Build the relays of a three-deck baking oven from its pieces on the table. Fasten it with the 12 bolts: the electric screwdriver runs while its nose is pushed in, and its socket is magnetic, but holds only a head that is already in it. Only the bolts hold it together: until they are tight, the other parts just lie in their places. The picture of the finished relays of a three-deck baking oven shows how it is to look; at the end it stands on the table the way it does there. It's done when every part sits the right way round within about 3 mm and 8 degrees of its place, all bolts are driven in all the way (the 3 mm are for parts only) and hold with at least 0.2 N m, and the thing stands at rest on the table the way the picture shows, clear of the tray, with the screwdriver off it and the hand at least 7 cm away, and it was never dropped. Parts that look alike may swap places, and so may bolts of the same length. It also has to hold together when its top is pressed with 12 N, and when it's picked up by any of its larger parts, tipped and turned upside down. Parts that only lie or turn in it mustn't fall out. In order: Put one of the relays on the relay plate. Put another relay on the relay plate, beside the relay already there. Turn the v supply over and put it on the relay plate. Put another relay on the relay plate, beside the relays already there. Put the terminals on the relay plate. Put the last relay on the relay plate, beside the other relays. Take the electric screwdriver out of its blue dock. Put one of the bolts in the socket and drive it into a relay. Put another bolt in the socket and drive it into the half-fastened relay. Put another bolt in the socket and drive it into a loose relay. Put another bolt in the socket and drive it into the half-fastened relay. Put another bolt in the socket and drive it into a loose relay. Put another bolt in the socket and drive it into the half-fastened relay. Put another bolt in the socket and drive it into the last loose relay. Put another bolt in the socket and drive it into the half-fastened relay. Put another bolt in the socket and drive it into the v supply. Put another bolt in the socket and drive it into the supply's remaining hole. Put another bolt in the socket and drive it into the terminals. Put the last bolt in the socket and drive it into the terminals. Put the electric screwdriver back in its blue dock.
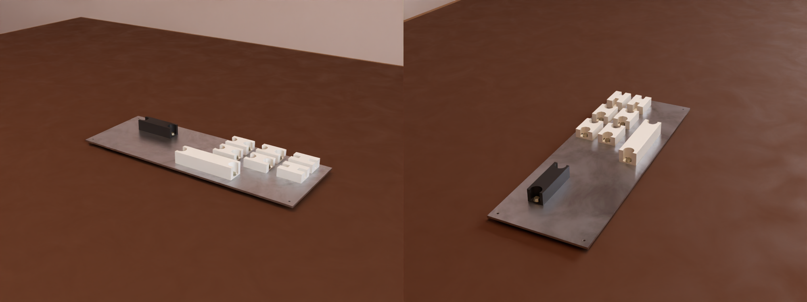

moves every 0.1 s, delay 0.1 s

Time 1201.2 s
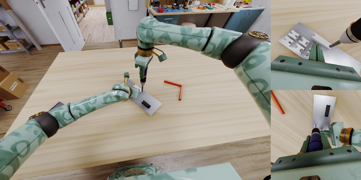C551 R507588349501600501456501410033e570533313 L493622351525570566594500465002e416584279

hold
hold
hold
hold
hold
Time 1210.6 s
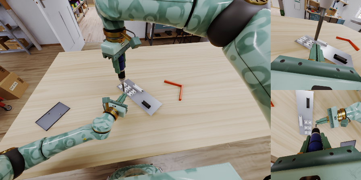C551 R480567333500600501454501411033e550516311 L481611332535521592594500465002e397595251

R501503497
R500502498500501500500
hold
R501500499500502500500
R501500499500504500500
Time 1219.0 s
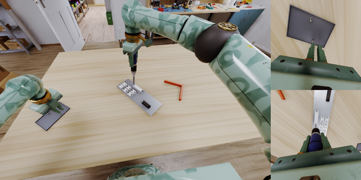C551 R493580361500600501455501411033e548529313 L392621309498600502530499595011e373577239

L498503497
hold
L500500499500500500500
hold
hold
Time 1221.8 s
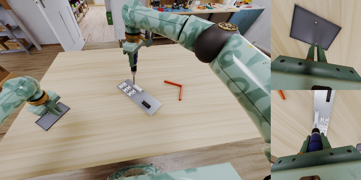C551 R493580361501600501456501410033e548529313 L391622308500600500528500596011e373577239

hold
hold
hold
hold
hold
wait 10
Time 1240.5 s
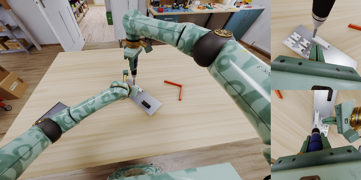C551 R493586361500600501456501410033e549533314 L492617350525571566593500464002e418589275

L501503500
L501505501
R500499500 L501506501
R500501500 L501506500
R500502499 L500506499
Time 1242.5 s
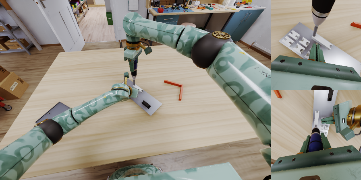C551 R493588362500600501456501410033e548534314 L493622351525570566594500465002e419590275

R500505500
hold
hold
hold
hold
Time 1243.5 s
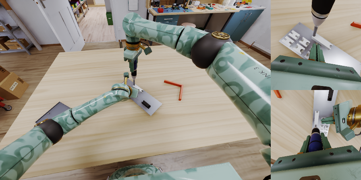C551 R493588362501600501456501410033e548534314 L493622351525570566594500465002e419590275

hold
hold
hold
hold
hold
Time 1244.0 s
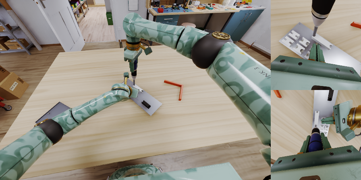C551 R493588362500600501456501410033e548534314 L493622351525570566594500465002e419590275

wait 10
R500504500
R500503500
R500501500
R500498500
R501494500
R501491500
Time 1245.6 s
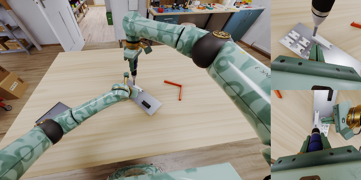C551 R493587362501600501456501410033e548533314 L493622351525570566593500465002e419589275

R501485500
R500482500
R500484500
R500489500
R500493500 L501500499500500500500
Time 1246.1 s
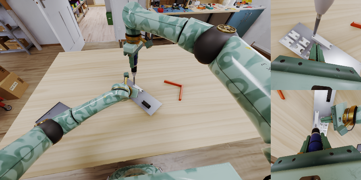C551 R494580362501600501456501410033e548530314 L493622351525570566594500465002e419589275

R500496499 L500497498e500503497
R499493497 L498491495504500499500
R498488495 L495485491509500497500
R496480492 L489484485514500494500
R495473490 L483485479520500492500
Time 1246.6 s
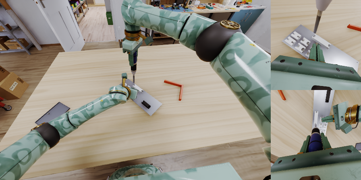C551 R493575360500600501456501410033e548526313 L490617347528561574594500465002e414592269

R492470485 L480486473524500490500
R488472478 L480488470525500490500
R485480472 L484490473521500492500
R483489467 L488493479516500494500
R482497465 L492496487510500496500
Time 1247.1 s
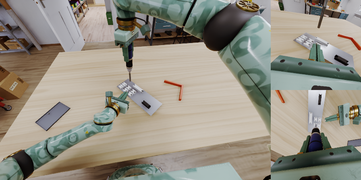C551 R487564350500600501456501410033e549519312 L482611335534528590594499465002e402599251

R484502467 L496498494505500498500
R487505473 L499499498
R490506480
R494504488
R497502493
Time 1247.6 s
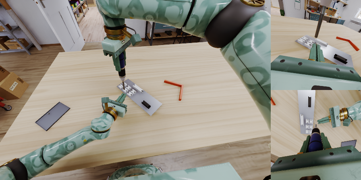C551 R480566335500600501456501410033e548517311 L480611332535520592594499465002e400600244

hold
R500499498
hold
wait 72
R500499499500501500500
R501499497
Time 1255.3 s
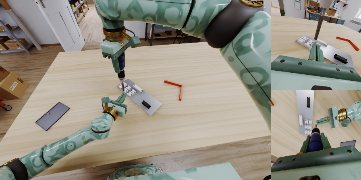C551 R479567335500600501456501410033e548517311 L480611332535521592594499465002e400600244

R502500495500502500500
R502502494500503500500
R502504494500503500500
R501503496500502499500
L500498499
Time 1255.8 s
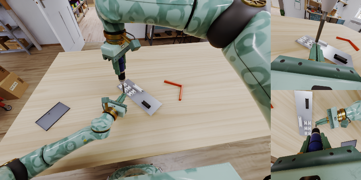C551 R480568332500600501452501412033e550517312 L480611332535521592594499465002e400600244

R500499499500501500500
R500500499500502501500
R501501499500504500500
R500500499500507500500
R500500499500512500500 L500498500501500500500
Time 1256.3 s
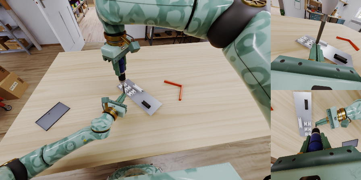C551 R480569332501600500448501415033e550517311 L480611332535521591594499465002e399600244

R501500499500515500500
R501500499500517500500
R501500499500518500500
R500500499500518500500
R500499499500515500500 L500499499
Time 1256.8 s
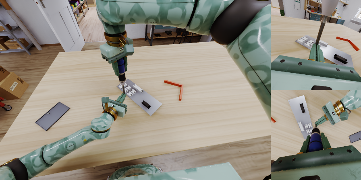C551 R480569332500600500425500434033e550514311 L480610332535521591594499465001e400600244

R500499499500511499500
R500499499500507500500
R500498499500503500500
hold
R501498499
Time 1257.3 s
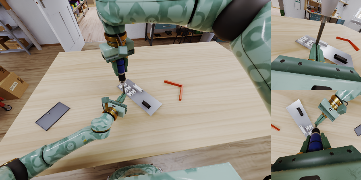C551 R480569332500600500416500446033e550512310 L480610332535520592594499465002e400600244

hold
hold
hold
R500498500500500499500
hold
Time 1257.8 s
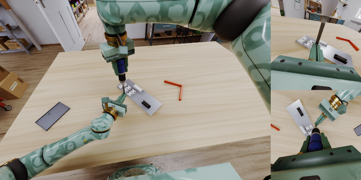C551 R480569332500600500416500446033e550512310 L480610332535520592594499465002e400600244

R500498499
hold
hold
L500500499500500500514
L500500499500500500511
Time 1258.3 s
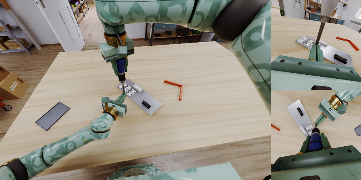C551 R480569332500600500416500446033e549512310 L480610332535520592594499465003e400600244

hold
hold
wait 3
R500497499
R501495500
R502492504
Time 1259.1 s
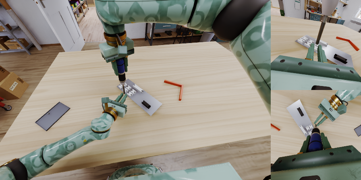C551 R480569332501600500416501446033e549512310 L480610332535520592594499465013e400600244

R504490509
R504492510 L500500500
R503495508
hold
hold
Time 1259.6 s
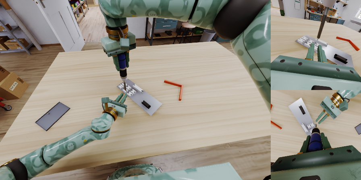C551 R482566337501600500416501446033e549511310 L480611332535520592594499465013e400600244

hold
hold
R500498500
hold
hold
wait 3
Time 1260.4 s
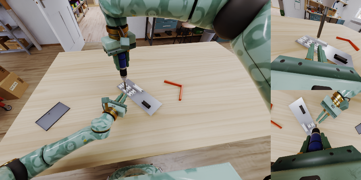C551 R482566337501600500416501446033e549511310 L480611332535520592594499465013e400600244

hold
hold
hold
hold
hold
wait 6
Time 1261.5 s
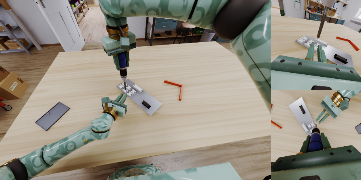C551 R482566337501600500416501446033e549511310 L480611332535520592594499465013e400600244

hold
hold
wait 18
L501499499
L501499498
L499498496
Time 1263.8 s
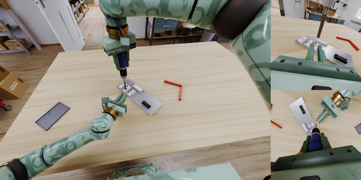C551 R482566337501600500416501446033e549511310 L480611332535520592594499465013e400600244

L497497494499500500503
R503499498500499500500 L492498494497500501500
R507499496500497500500 L486500497494500503495
R515500493500493501500 L478502503490500505500
R523502489500490500500 L472503509485500506500
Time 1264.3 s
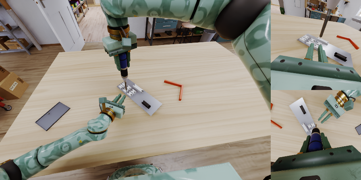C551 R484566336501600500418501443033e553512310 L476610330534527590594499465011e394596245

R531507486500486500500 L465505516481500507500
R535512483500483500500 L459507521478500509500
R539515480500481500500 L457508522476498509500
R541516477499480499500 L458507521476494508500
R538516478499482499500 L462505515479488506500
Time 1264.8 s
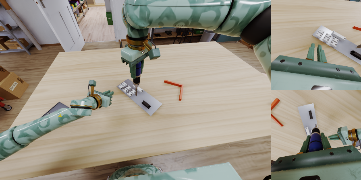C551 R502572327500600501438501421033e575517310 L455614340526563573594500467011e383578258

R532517481499486499500 L463503509482480504500
R524514486499490500500 L466503501486471502500
R517510490500494500500 L470503494489464501500
R511506494500497500500 L472502489491458500500
R505501496 L473500487493455499500
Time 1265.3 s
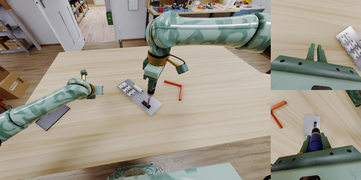C551 R515580320500600501455501411033e587523307 L438616343497581559600499507011e385575264

R502499499 L475500486494454498500
L478500485495454497500
L479500484496453497500
R500498499500499500500 L479500484496454496500
L479501484497454495500e499481514
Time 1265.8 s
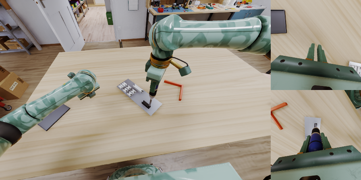C551 R516580320500600500455500410033e588524307 L424616334461588527555500583011e394577271

L480501485498454494500e490466515
L480501486499454494500
L481501486500453494500
L483501485501453494500
L484499486502454494500
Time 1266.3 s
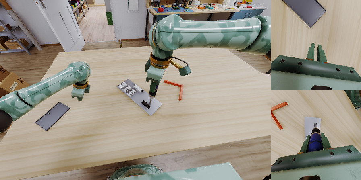C551 R516580320500600500456500410033e588524307 L413617327464593491474500597011e388564275

L483499486503455494500
L483499486504456495500
L483500488505455496500
L483501490505455496500
L483502491506455497500e482501478
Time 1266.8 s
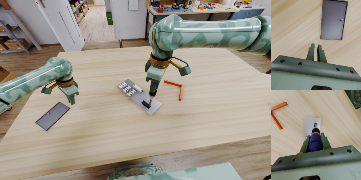C551 R516580320500600500456500410033e588524307 L405617321488597477411499545011e378558267

L482501490506455498500
L482500491506456500500
L482500493506456501500
L482500493506455502500
L481499493506455502500
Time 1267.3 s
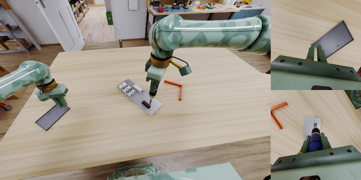C551 R516580319500600500456500410033e588524307 L395617316505599486407500463011e369556254

L479499493505456503500
L478500492504457504500
L477502492503459505500
L476504491503464505500
L474506492502472504500
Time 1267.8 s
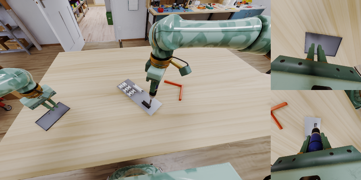C551 R516580319500600500456500410033e588524307 L383618313504600498461500408011e364552243

L473507493501480502500
L476507495500488501500
L480506497500494501500
L487504499
L493502499
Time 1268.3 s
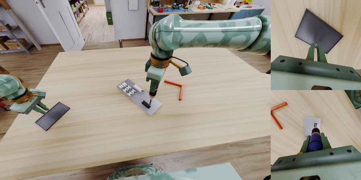C551 R516580319500600500456500410033e588524307 L372621310501600500488500401011e363551240

hold
hold
hold
hold
hold
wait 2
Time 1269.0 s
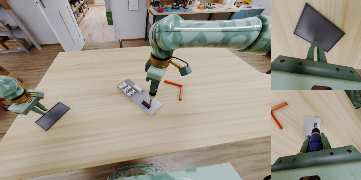C551 R516580319500600500456500410033e588524307 L370622310501600500488500401011e363551239

hold
hold
hold
hold
hold
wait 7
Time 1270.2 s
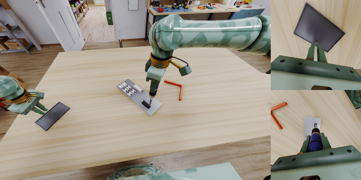C551 R516580319500600500456500410033e588524307 L370622310501600500488500401011e363551239

hold
hold
hold
hold
hold
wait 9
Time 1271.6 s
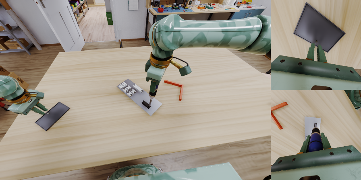C551 R516580319500600500456500410033e588524307 L370622310501600500488500401011e363551239

hold
hold
hold
hold
hold
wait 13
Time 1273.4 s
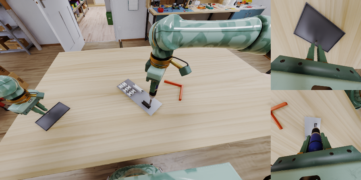C551 R516580319500600500456500410033e588524307 L370622310501600500488500401011e363551239

hold
hold
hold
hold
hold
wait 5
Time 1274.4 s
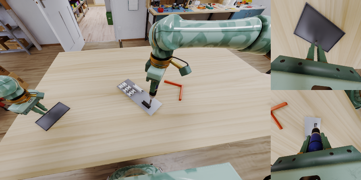C551 R516580319500600500456500410033e588524307 L370622310501600500488500401011e363551239

hold
hold
hold
hold
hold
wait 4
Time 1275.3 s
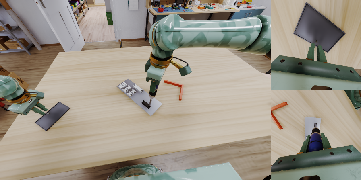C551 R516580319500600500456500410033e588524307 L370622310501600500488500401011e363551239

L502500500
L504502499
L507504499500501500500
L508506499
L506508500
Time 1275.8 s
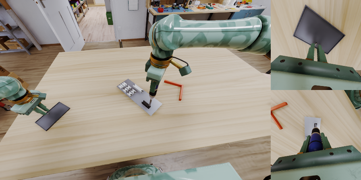C551 R516580319500600500456500410033e588524307 L372623310501600500487500401011e363552240

L503508500
L500507500
L499505499
L500502499
hold
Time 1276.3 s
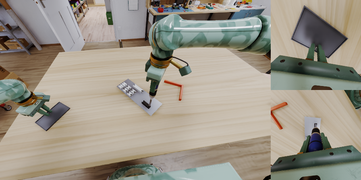C551 R516580319500600500456500410033e588524307 L373627310501600500487500401011e364554241

L500499499500501500489
hold
L500500500
hold
hold
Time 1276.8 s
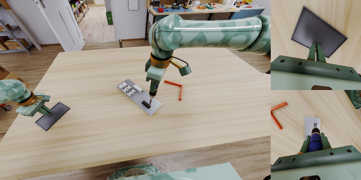C551 R516580319500600500456500410033e588524307 L373627310501600500486500401006e364554241

L501499499
hold
L502498498
L504497496
L505497496
L505499496
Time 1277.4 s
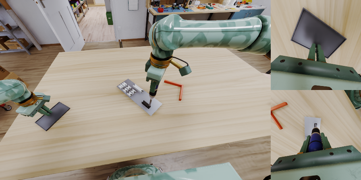C551 R516580319500600500456500410033e588524307 L374626309500600500486500401006e363553240

L504500497
L503501498
L502501499
L501501500500500500514
L500500500501500500505
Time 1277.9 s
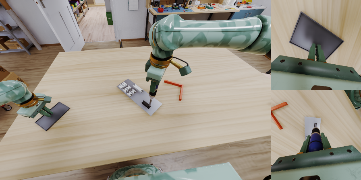C551 R516580319500600500456500410033e588524307 L376627308501600500486500401006e363553239

hold
L499499499
L498499499
L495499500
L493499500
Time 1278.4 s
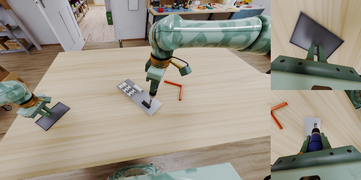C551 R516580319500600500456500410033e588524307 L375627308501600500486500401011e363553239

L494499500
L496500500
hold
hold
hold
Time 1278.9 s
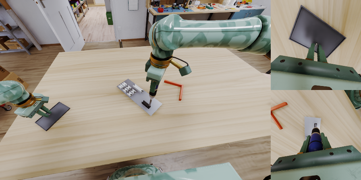C551 R516580319500600500456500410033e588524307 L373627308501600500486500401011e363553239

hold
hold
hold
hold
hold
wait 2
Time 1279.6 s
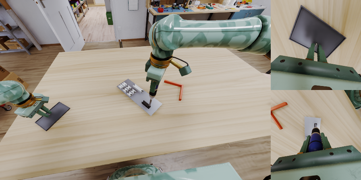C551 R516580319500600500456500410033e588524307 L373627308501600500486500401011e363553239

hold
hold
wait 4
R500499499 L500499500
R501501500 L500499501
R501503500 L500500501
